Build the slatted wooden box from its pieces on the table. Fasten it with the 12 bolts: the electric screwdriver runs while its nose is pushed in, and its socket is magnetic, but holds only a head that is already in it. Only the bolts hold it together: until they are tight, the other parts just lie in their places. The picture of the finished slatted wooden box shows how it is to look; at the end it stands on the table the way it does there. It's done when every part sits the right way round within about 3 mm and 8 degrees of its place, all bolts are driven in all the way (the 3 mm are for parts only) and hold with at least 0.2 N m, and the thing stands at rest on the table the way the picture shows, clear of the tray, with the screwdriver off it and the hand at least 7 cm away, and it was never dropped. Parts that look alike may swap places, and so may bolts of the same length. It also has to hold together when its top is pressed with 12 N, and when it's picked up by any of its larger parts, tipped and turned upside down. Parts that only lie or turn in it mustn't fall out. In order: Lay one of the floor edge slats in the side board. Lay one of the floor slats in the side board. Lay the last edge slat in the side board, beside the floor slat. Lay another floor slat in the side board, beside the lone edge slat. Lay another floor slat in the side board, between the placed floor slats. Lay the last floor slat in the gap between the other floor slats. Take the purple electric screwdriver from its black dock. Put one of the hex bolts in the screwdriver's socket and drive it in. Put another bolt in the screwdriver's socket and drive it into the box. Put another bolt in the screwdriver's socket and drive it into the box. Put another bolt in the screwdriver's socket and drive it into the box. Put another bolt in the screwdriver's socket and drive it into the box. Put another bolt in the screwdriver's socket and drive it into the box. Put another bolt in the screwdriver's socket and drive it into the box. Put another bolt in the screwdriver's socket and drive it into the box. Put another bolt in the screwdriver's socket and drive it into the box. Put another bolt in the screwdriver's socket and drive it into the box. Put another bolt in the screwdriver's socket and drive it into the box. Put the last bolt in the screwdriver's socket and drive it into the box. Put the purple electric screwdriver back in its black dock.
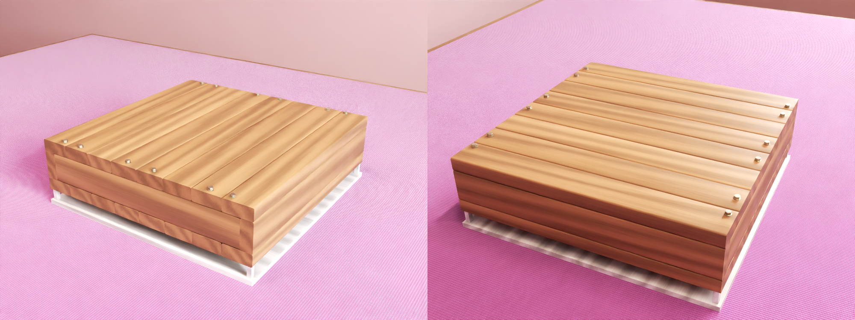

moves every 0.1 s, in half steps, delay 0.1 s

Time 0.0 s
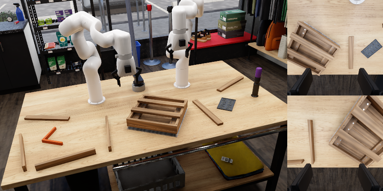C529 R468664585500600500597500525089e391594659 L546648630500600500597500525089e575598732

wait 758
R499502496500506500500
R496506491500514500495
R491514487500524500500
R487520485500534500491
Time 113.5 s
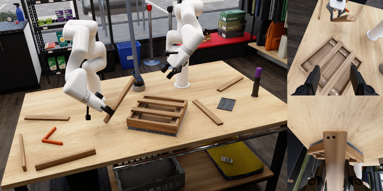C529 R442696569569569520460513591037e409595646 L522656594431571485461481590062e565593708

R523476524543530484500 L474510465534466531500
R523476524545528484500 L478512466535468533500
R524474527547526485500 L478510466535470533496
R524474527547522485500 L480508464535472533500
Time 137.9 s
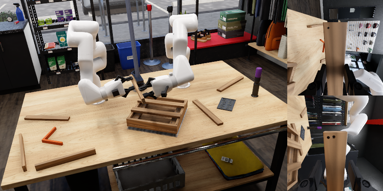C529 R474668596595481525482402495055e411596644 L488666563405520475481402495037e553602671

R452510486
R431514481
R414518475498500500500e521524448
R403520474494500501503
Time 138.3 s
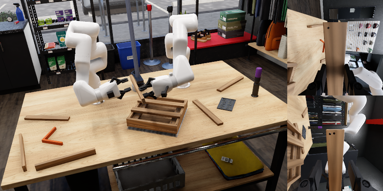C529 R465669593595481524482402495055e412598640 L488666563405520475481402495037e553602671

R409522484479500503503 L502504500505500497500
R414524489461500509497 L506510499510498492500
R425522494450498510500 L513514499516496483500
R424518492446498511493e486500497 L517520498524494477500
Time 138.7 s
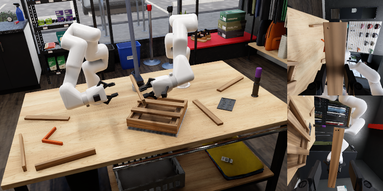C529 R447674590596488526485402510058e413601632 L489668563406523475478403491037e553602671

R428518491443498513500 L517526496532490471500
R430518491443498513500 L521534497537488468500
R434522490445494513500 L524530496535486465500
R435524488445492513497 L528532495536482464500
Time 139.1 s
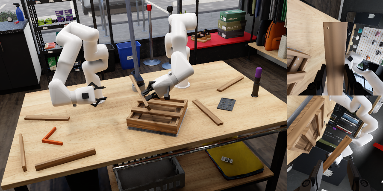C529 R431678588596507527493412548051e409600632 L492673563414546477462413470037e552601673

R440524485445490513500 L526532496534480461500
R440522483443488513500 L528536497534478461500
R443522482445486513500 L530536495532478463500
R445522482448484512497 L530534495532476463500e470512488
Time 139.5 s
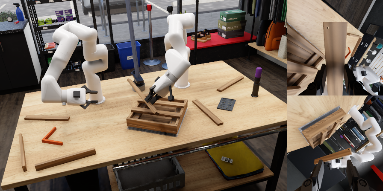C529 R418683585593526527495437578048e407600633 L498680562433572481448436444037e549602673

R445520480447480514500 L527536498530474460500
R448520479449478514500 L525534498527472459500
R449518473451478515500e502502499 L527536498524472461500
R446518468451476515497 L529534501522472460500
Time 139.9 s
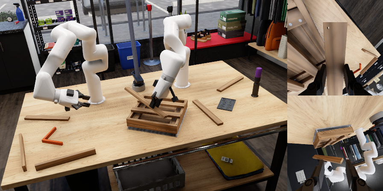C529 R407687581586544525488470595045e405599634 L505687561458590488446465423037e543605670

R447516464453474515500 L529532501520472460500
R447518462455470516500 L527532500518470459500
R447518458457468514500 L521536499514474466500
R444516453457468514497 L515538499510482476500
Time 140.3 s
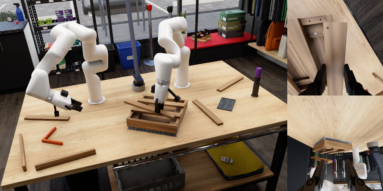C529 R396691574576561523470501596042e405600631 L511694561488599495458491410037e535610666

R442518451457466516500 L510538500508490485500
R444518451459464517500 L503534505504496493500
R440520450463462518500 L501518502
R435518447465462518497
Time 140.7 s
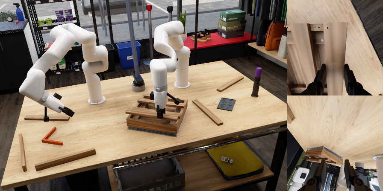C529 R384694564563575520446524581039e405603627 L513702561501600500466500406037e531615663

R436518443465460518500
R437518437467458519500 L500500500
R440516436469456519500e499528463
R438518435470454519500
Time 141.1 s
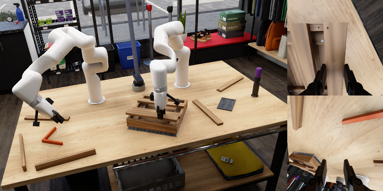C529 R372698554550585516425533558036e403607620 L513702561501600500466500406037e531615663

R432518434474456520500
R427520427476454521503
R427520427478454521503
R427518430479452519503
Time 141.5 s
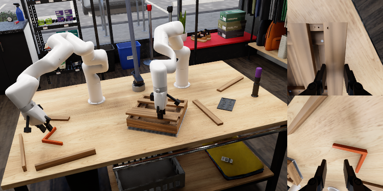C529 R356702538530595512406528519036e401615612 L513703561501600500466500406037e531615663

R421518427480450522497
R420518425482452522500
R428522425484454523500
R432526432486458521500
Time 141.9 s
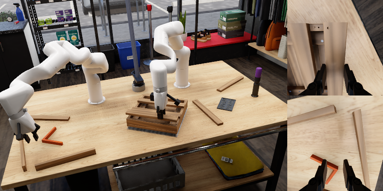C529 R341706523513599506403514481035e395625604 L513703561501600500466500406037e531615663

R451538449488468516500
R466550469491480510500e492538482
R481550487495490505500
R498540493
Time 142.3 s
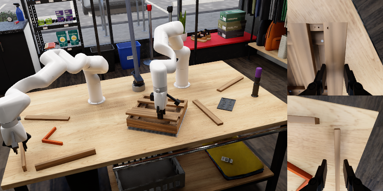C529 R330713512501600500409501458034e389635599 L513703561501600500466500406037e531615663

R499520498
hold
hold
hold
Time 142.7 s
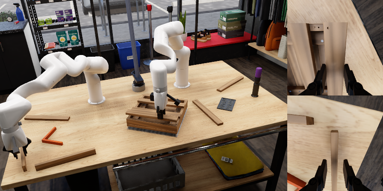C529 R329719511501600500410500457034e389638598 L513703561501600500466500406037e531615663

R500500500
hold
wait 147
L500502500
L500506500500498500500
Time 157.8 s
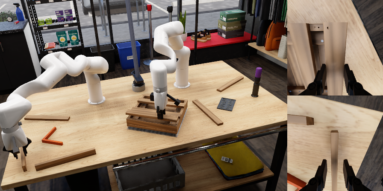C529 R329718511500600499410500457034e389637598 L513703561501600500466500406037e531615663

L500512500
L500512500
L500508500
L502506499
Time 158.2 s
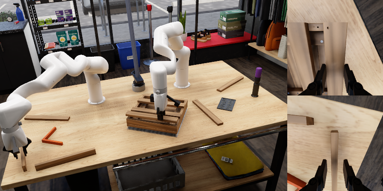C529 R329718511500600499410500457034e389637598 L513705561501600500467500406037e530616663

L500508498
L500510500
L498508501
L500508502
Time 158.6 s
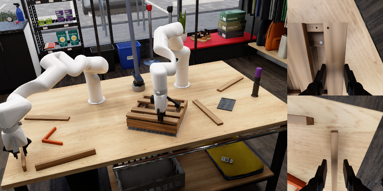C529 R329718511500600499410500457034e389637598 L513706561501600500467500406037e530616662

L500510502
L500510500
L500506498
L500504498
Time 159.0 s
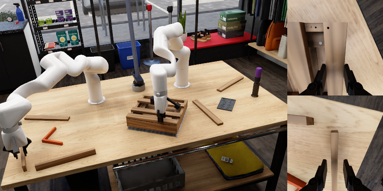C529 R329718511500600499410500457034e389637598 L513708561501600500467500406037e530617662

L500504500
L498504501
L498506501
hold
L498508501
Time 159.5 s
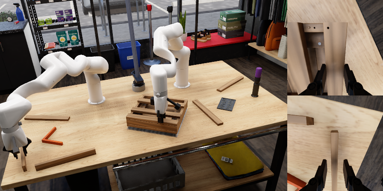C529 R329718511500600499410500457034e389637598 L513709560501600500466500406037e530617662

hold
L500500500
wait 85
L500500502500500500514
L500500502500500500508
hold
hold
hold
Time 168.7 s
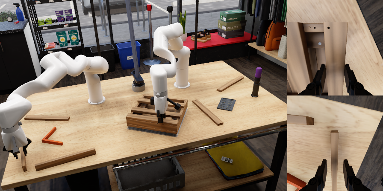C529 R329718511501600499410500457034e389637598 L513709561501600500466500406044e530617662

hold
R500502500500500500503 L500498500
R501508504 L500490500
R500516508500500500495 L499478498
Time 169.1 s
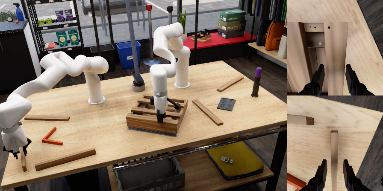C529 R329719511500600499410500457034e389637598 L513709561501600500466500406045e530617662

R500522508 L499460498
R499522504500502500491 L499448498
R500524502 L500442498
R500520500 L498446500
